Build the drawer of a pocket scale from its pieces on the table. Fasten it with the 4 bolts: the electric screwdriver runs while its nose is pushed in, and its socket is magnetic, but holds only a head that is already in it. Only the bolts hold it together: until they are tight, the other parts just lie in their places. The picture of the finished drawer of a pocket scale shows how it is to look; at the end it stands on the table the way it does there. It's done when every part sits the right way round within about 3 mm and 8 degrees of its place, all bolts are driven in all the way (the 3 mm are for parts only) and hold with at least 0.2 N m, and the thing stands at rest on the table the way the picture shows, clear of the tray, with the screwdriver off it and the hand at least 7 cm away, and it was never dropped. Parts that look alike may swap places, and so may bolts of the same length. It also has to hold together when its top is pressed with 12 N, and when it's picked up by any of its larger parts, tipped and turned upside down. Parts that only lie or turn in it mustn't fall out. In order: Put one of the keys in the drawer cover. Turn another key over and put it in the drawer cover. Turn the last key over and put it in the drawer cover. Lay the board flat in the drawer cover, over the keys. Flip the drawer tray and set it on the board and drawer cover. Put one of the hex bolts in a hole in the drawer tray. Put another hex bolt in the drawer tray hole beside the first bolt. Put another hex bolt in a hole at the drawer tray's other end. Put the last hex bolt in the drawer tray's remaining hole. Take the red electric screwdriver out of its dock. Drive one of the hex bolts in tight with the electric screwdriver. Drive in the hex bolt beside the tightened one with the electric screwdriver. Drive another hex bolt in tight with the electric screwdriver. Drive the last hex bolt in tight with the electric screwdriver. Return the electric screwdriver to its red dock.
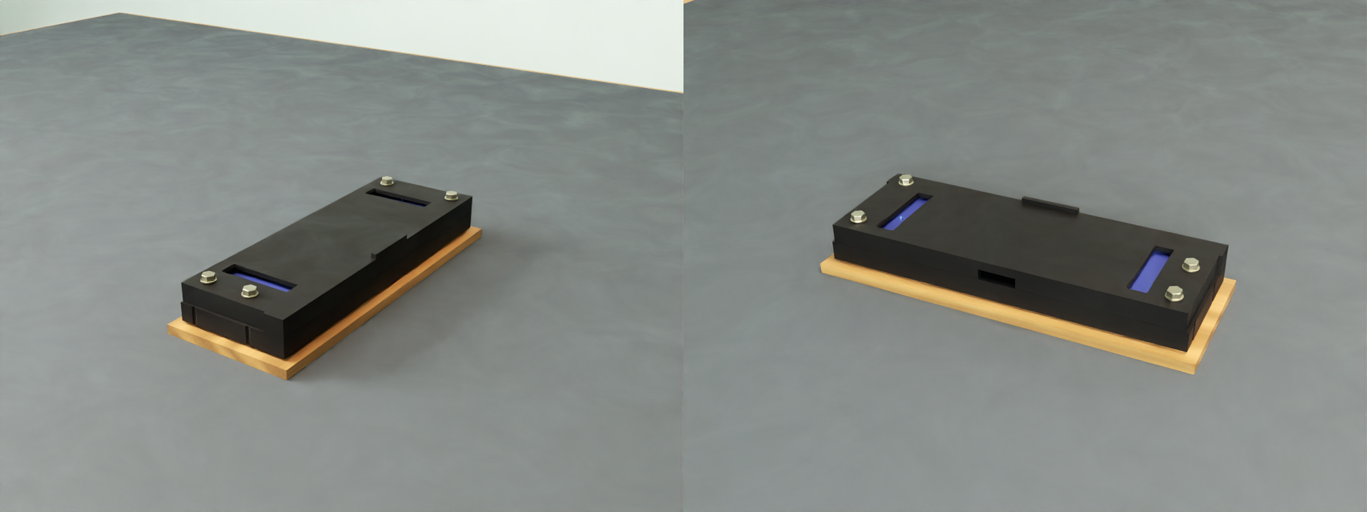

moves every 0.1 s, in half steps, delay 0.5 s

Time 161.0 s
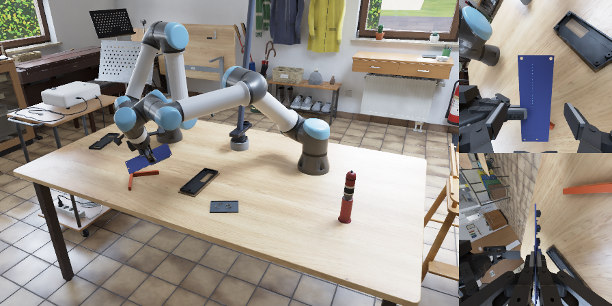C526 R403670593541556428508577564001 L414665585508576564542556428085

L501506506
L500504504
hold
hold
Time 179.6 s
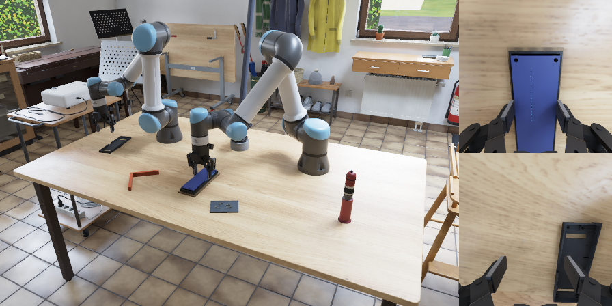C526 R319695719505600499597495475086 L465701599500600500589500455064

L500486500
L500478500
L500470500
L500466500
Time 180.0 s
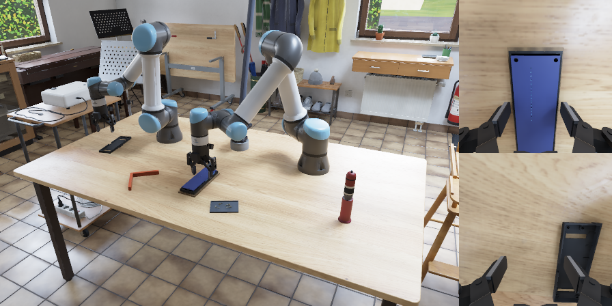C526 R319695719505600499597495475086 L465701599500600500589500455077

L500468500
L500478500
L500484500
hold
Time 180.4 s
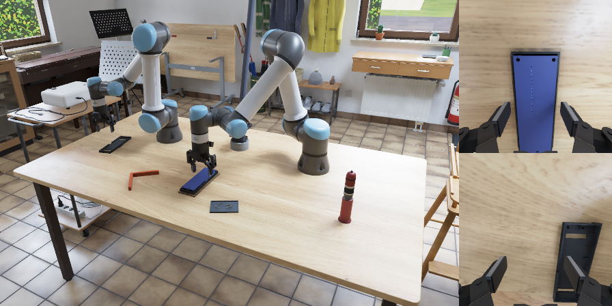C526 R319695719505600499597495475086 L465697599500600500589500455077

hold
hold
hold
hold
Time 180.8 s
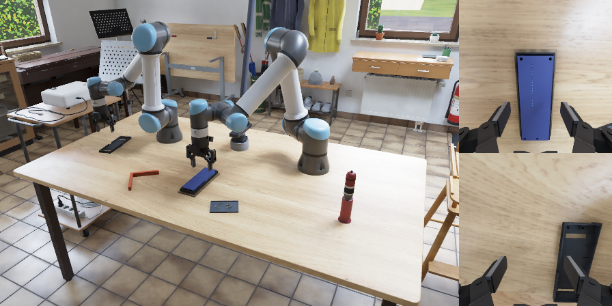C526 R319695719505600499597495475086 L465691599500600500589500455077

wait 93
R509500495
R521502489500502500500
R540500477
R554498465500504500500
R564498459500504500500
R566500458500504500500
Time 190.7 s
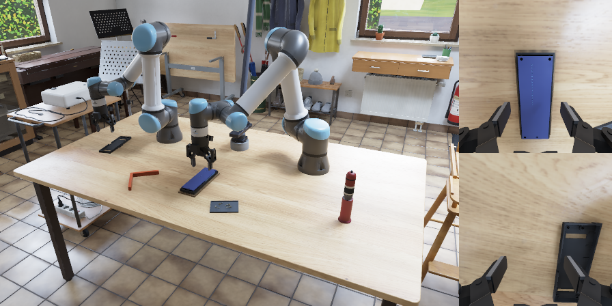C526 R319695719505600499597495475086 L465691600500600500589500455077

R555500466500504500500
R534500479
R517500489
R504500495
